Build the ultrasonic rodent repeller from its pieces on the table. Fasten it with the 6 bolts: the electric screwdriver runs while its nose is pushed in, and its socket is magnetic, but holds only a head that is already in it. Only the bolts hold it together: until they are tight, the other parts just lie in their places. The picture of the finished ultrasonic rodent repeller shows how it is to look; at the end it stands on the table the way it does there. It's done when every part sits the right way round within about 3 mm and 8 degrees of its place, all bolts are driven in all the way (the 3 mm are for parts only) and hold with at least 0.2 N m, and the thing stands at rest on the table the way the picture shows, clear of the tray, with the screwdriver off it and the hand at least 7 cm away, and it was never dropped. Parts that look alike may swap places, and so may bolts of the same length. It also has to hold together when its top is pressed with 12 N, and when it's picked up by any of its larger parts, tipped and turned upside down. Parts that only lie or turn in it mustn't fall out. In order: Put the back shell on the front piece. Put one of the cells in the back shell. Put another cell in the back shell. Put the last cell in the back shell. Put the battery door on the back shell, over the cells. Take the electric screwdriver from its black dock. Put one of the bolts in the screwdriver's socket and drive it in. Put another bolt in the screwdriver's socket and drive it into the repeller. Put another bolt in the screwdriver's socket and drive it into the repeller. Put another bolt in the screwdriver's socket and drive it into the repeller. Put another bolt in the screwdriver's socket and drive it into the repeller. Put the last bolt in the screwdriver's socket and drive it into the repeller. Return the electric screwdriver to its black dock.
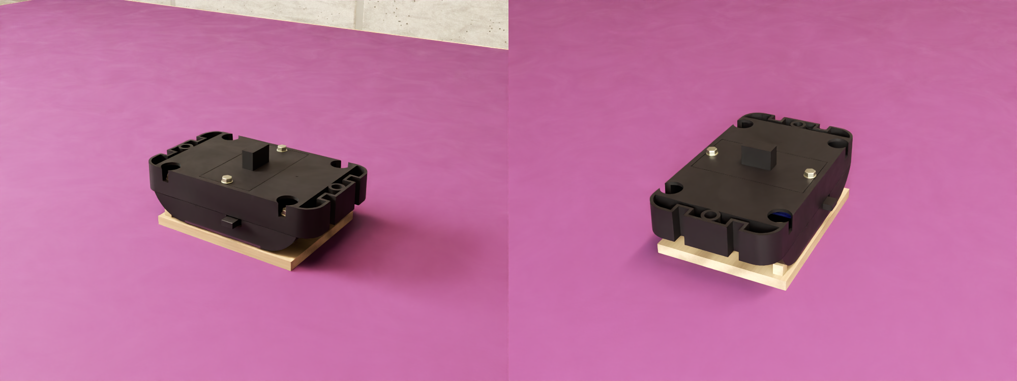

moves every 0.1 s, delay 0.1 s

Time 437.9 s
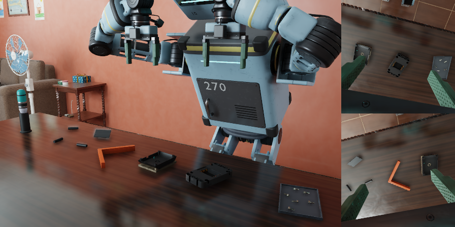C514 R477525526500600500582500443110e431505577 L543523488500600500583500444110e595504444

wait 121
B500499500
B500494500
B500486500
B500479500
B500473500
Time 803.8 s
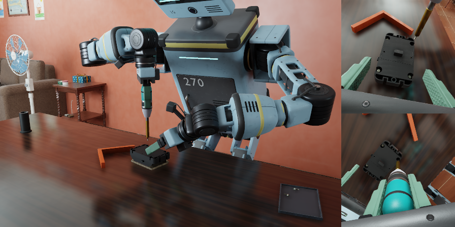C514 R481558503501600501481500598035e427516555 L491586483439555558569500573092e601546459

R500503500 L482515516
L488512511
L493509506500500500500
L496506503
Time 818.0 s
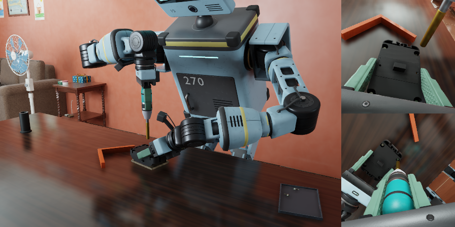C514 R482559503502600501476500597035e427518555 L483593490437550559568500573074e594554463

hold
hold
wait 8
L500500499500500500518
hold
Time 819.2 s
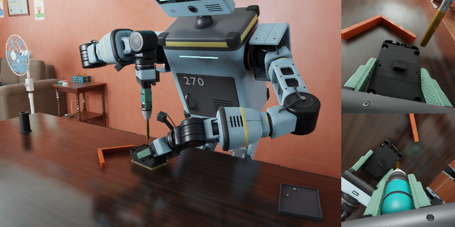C514 R482559503502600501476500597035e427518555 L483593490437550559568500573074e594554463

hold
hold
L500499500
R501492499499500499500 L505492496
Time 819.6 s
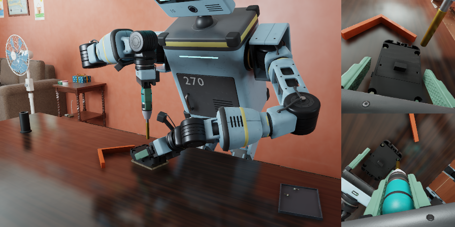C514 R482559503502600501476500597035e427518555 L483593490437550559568500573092e594554463

R502484498497501497500 L512483490
R507479490494501494500 L522476483
R513479481492501491500 L532473479500500499460
R518485472492502491500 L539480477499498491460
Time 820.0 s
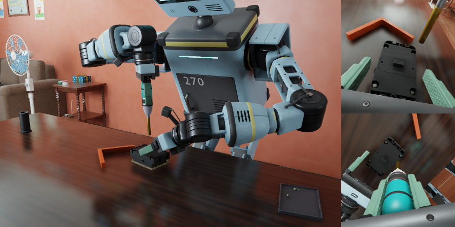C514 R483554501507600496477506597035e426517556 L488587486437550559568500573092e599550461

R519492467493502492500 L543492478498496480460
R520497466493501492500 L546500478497494475460
R520497467493501492500 L550503477497492474460e522468497
R518497472494501493500 L554503477496491474470
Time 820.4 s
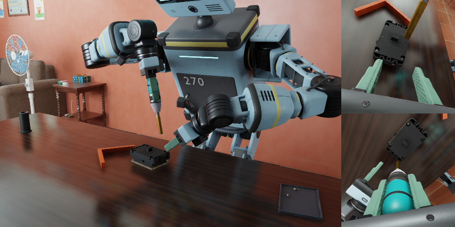C514 R491550488519597485480519596035e431518551 L506582476447566554562487577047e611539459

R514498479495501495500 L556504477495491474500
R509499486497501497500 L556505477494491474500
R506498491498501498500 L554503477493491475500
L555502476492490475500
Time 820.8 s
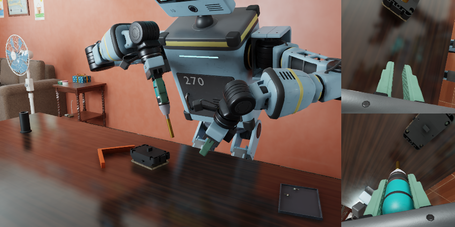C514 R497549478526594478483526595035e435519547 L529584466469585542543473586017e621528460

R501499499 L557502475491489475500
L557502476490488476500e517486506
L556501477489488477500
L556500477488488477500
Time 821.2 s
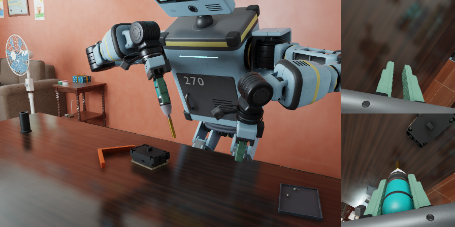C514 R498549477527594477484528595035e436520546 L553584455495596527518474595017e629522462

L556500477488488477500
L552502478487489479500
L546504479486490480500
L535509484490493486500
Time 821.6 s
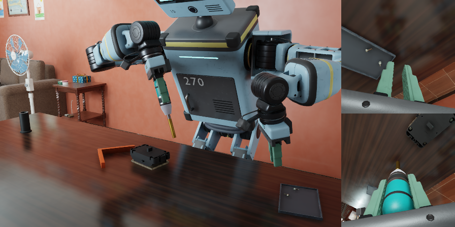C514 R498549477527594477484528595035e436520546 L577585445523597511495490599017e636520465

L524516489e506500504
L514517494
L507514496
L503508499
